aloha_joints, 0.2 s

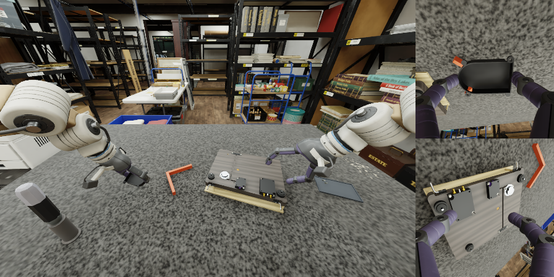R joints 132 54 -114 113 -53 19 96, 452 -231 951, 32 46 -83, 39 73 55, 71, tips 0 -47 146, 0 41 147. L joints 127 41 -113 110 -65 7 51, 471 247 905, 34 -14 -93, 33 94 -2, 69, tips 0 43 146, 0 -42 147. Torso joints 373. Base. Head 0 31. Camera 126 -1 1266, 86 0 -51, 0 -100 0
[2.215, 0.709, -1.978, 1.914, -1.141, 0.125, 0.884, 0.54, 0.000, 0.043, 0.146, 0.000, -0.042, 0.147, 2.300, 0.950, -1.993, 1.967, -0.925, 0.330, 1.680, 0.56, 0.000, -0.047, 0.146, 0.000, 0.041, 0.147, 0.373, 0.000, 0.000, 0.000, -0.003, 0.535]

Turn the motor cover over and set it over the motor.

[2.217, 0.788, -1.927, 2.037, -1.036, 0.080, 0.744, 0.43, 0.000, 0.026, 0.143, 0.000, -0.017, 0.143, 2.235, 1.051, -1.990, 1.980, -0.741, 0.379, 1.508, 0.50, 0.000, -0.043, 0.146, 0.000, 0.036, 0.147, 0.376, 0.000, 0.000, 0.000, -0.003, 0.535]
